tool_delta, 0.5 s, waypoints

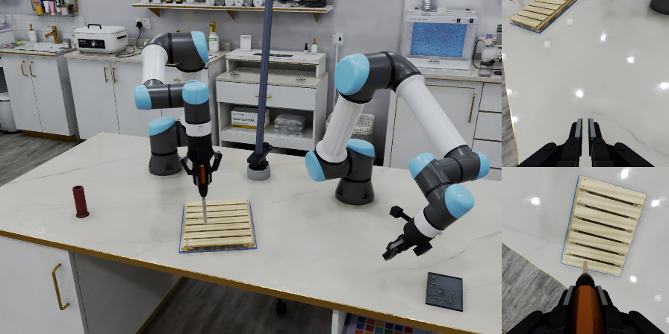R -163 661 1395, 2 100 -1, 95 -1 31, 31. L 393 817 1195, -43 82 37, 79 15 60, 8. Camera 905, -1 41 91, 100 2 0

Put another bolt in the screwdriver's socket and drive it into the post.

R524443523500500500491 L407539444489450496501
